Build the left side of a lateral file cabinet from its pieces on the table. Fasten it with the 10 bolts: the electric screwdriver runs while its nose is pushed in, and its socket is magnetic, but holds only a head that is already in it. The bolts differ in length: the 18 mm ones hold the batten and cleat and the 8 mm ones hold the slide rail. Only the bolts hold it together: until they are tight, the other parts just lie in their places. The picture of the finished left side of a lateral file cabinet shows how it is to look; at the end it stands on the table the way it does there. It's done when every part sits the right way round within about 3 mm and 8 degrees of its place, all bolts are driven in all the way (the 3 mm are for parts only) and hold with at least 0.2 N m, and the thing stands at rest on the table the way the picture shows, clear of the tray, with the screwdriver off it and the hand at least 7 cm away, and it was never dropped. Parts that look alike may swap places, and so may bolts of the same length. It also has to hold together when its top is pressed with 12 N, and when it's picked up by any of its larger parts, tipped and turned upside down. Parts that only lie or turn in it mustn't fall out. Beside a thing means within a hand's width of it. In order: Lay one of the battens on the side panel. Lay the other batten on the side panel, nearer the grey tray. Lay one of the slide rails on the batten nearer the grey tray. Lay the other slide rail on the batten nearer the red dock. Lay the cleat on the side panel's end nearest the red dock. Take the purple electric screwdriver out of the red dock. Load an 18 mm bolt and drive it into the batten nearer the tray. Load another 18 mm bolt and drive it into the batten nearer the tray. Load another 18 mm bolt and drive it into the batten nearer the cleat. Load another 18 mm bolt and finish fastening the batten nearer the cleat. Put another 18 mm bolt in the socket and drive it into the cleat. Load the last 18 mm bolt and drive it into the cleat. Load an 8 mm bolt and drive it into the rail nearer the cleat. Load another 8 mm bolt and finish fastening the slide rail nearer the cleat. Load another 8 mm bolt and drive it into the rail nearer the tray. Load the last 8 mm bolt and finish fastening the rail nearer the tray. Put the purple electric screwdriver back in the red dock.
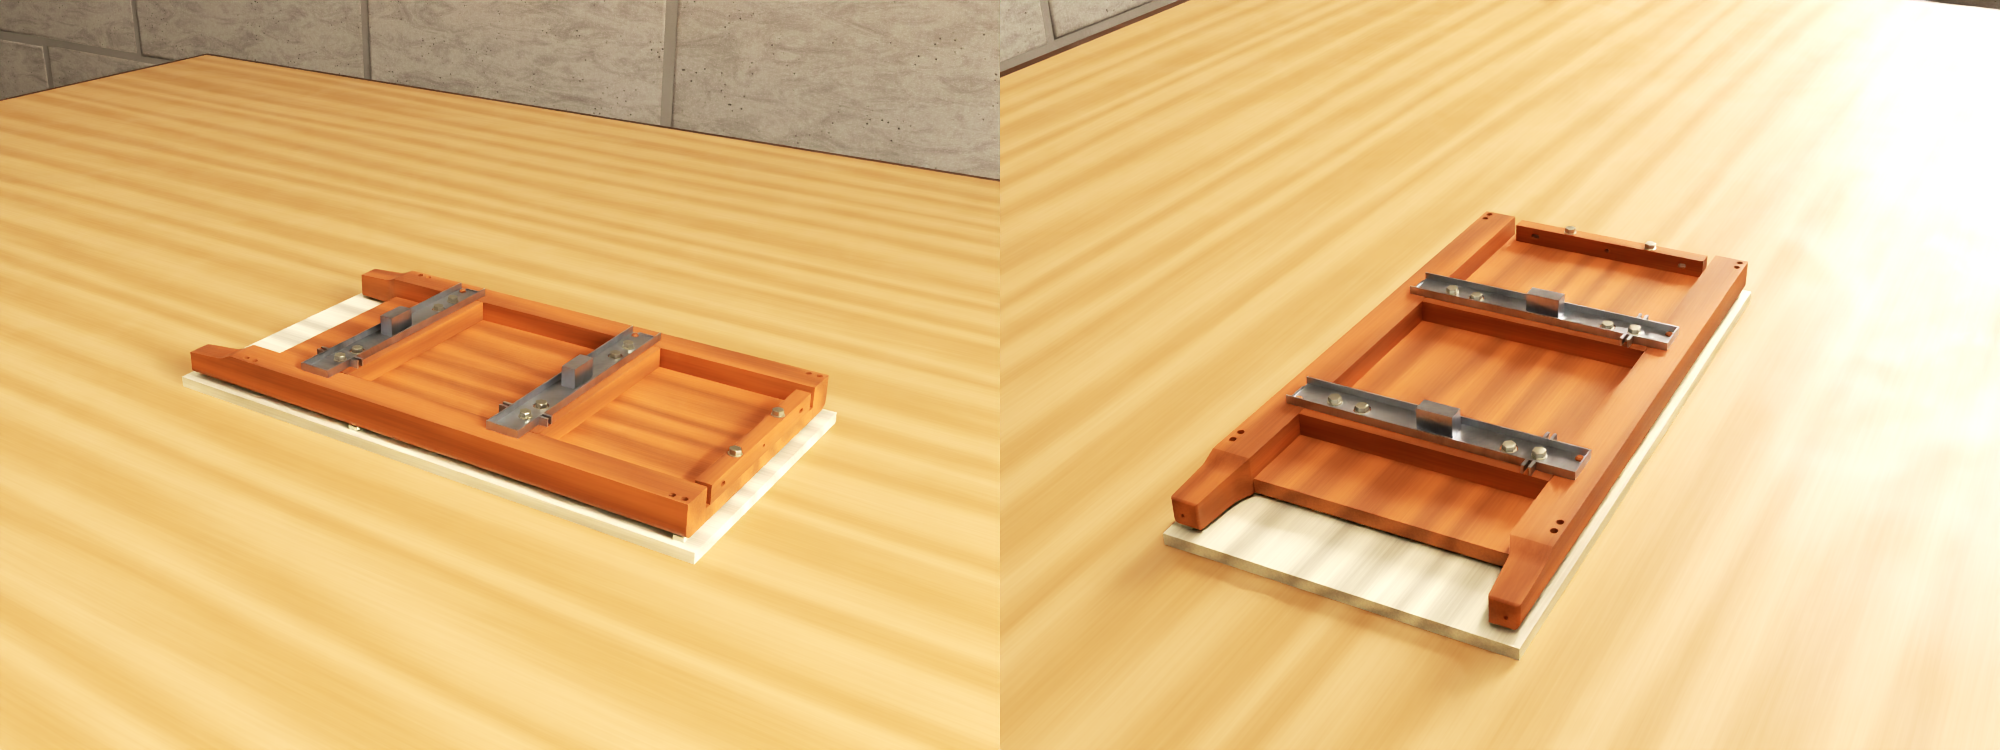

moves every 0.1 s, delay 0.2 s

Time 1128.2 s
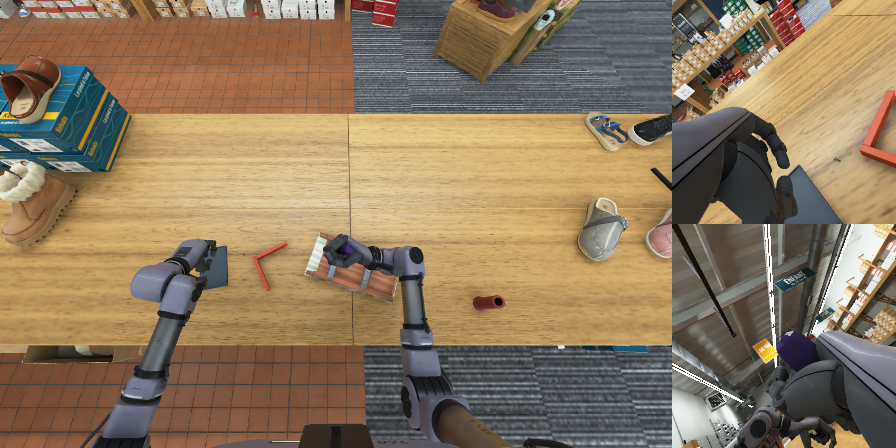C569 R491650286416482448462452579000t535564602i521539566m505538566r489534562l474531559e546654214 L401693300500600500499500400000t516465609i522442609m505456574r489460566l473463560e400641194 E500569

Ri498507493m504509492r503508492l501510488 L500500500
Ri498507493m504509492r503508492l501510488
Ri498507493m504509492r503508492l501510488
Ri498507493m504509492r503508492l501510488
Ri498507493m504509492r503508492l501510488
Ri498507493m504509492r503508492l501510488
Ri498507492m504509492r503508492l501510488
Ri498507492m504509492r503508492l501510488
Ri498507493m504509492r503508492l501510488
Ri498507493m504509492r503508492l501510488
Ri498507493m504509491r503508492l501510488
Ri498507493m504509491r503508492l501510488
Ri498507493m504509492r503508492l501510488
Ri498507493m504509492r503508492l501510488
Ri498507493m504509492r503508492l501510488
Ri498507493m504509492r503508492l501510488
Ri498507493m504509492r503508492l501510488
Ri498507493m504509492r503508492l501510488
Ri498507493m504509492r503508492l501510488
Ri498507493m504509492r503508492l501510488
Ri498507493m504509492r503508492l501510488
Ri498507493m504509492r503508492l501510488
Ri498507493m504509492r503508492l501510488
Ri498507493m504509492r503508492l501510488
Ri498507493m504509492r503508492l501510488
Ri498507493m504509492r503508492l501510488
Ri498507493m504509492r503508492l501510488
Ri498507493m504509491r503508492l501510488
Ri498507492m504509491r503508492l501510488
Ri498507492m504509492r503508492l501510488
Ri498507493m504509492r503509492l501510488
Ri498507493m504509492r503509492l501510488
Ri498507493m504509492r503508492l501510488
Ri498507493m504509492r503508492l501510488
Ri498507493m504509492r503508492l501510488
Ri498507493m504509492r503508492l501510488
Ri498507493m504509492r503508492l501510488
Ri498507493m504509492r503508492l501510488
Ri498507493m504509492r503508492l501510488
Ri498507493m504509492r503508492l501510488
Ri498507493m504509491r503508492l501510488
Ri498507492m504509491r503508492l501510488
Ri498507492m504509491r503508492l501510488
Ri498507493m504509492r503508492l501510488
Ri498507493m504509492r503508492l501510488
Ri498507493m504509492r503508492l501510488
Ri498507493m504509492r503508492l501510488
Ri498507493m504509492r503508492l501510488
Ri498507493m504509492r503508492l501510488
Ri498507493m504509492r503508492l501510488
Ri498507493m504509492r503508492l501510488
Ri498507493m504509492r503508492l501510488
Ri498507493m504509492r503508491l501510488
Ri498507493m504509492r503508491l501510488
Ri498507492m504509492r503508491l501510488
Ri498507492m504509492r503508492l501510488
Ri498507493m504509492r503508492l501510488
Ri498507493m504509492r503508492l501510488
Ri498507493m504509492r503508492l501510488
Ri498507493m504509491r503508492l501510488
Ri498507493m504509491r503508492l501510488
Ri498507493m504509491r503508492l501510488
Ri498507493m504509492r503508492l501510488 L500500500500498500500i500501500
Ri498507493m504509492r503508492l501510488 L500501501500492499500
Ri498507493m504509492r503508492l501510488 L501501502500485498500
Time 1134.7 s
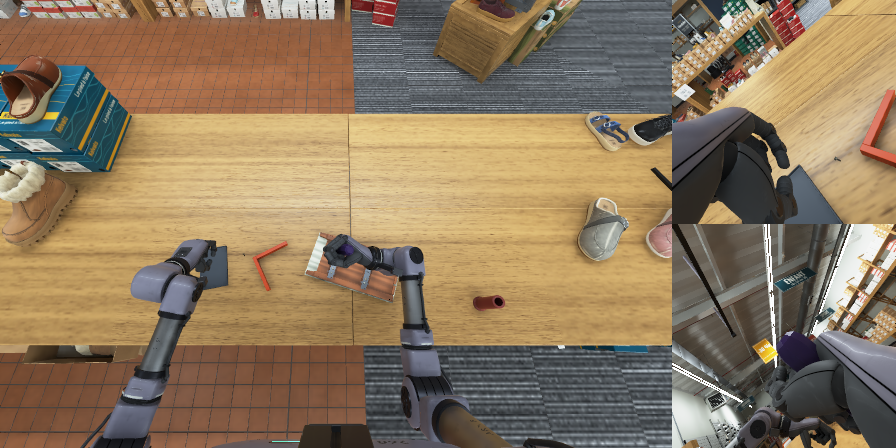C569 R491649286416482448462452579000t535564602i521539566m505538566r489534562l474531559e546654214 L401693300500600500499500400000t516465609i522442609m505456574r489460566l473463560e400641194 E500569

Ri498507493m504509492r503508492l501510488 L504503502500477498500t500499500
Ri498507493m504509492r503508492l501510488 L505505502500471497500
Ri498507493m504509492r503508492l501510488 L507507502501468497500
Ri498507493m504509492r503508492l501510488 L507507503501468498500
